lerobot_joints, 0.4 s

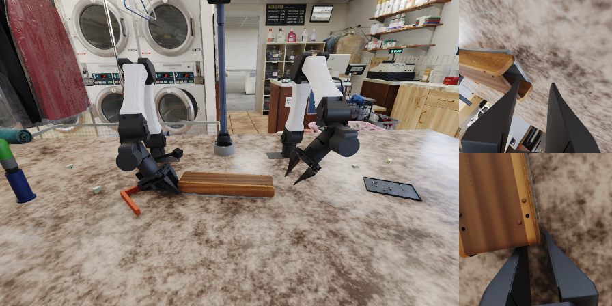R joints 5 5 134 34 63 106, 335 -160 778, 6 46 -88, 99 -16 -2, 24. L joints -2 8 119 48 48 -40, 339 219 806, 9 -66 -74, 67 60 -45, 36. Camera 922 -11 1167, -91 4 -41, 5 100 -1
{"right_j1.pos": 5.0, "right_j2.pos": 5.4, "right_j3.pos": 133.8, "right_j4.pos": 34.0, "right_j5.pos": 62.8, "right_j6.pos": 106.3, "right_grip.pos": 32, "left_j1.pos": -2.3, "left_j2.pos": 8.1, "left_j3.pos": 118.6, "left_j4.pos": 48.2, "left_j5.pos": 48.3, "left_j6.pos": -40.5, "left_grip.pos": 49}

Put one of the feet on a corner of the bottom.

{"right_j1.pos": 0.1, "right_j2.pos": 0.2, "right_j3.pos": 128.8, "right_j4.pos": 45.8, "right_j5.pos": 62.6, "right_j6.pos": 100.4, "right_grip.pos": 32, "left_j1.pos": -2.3, "left_j2.pos": 8.1, "left_j3.pos": 118.6, "left_j4.pos": 48.2, "left_j5.pos": 48.3, "left_j6.pos": -40.5, "left_grip.pos": 49}
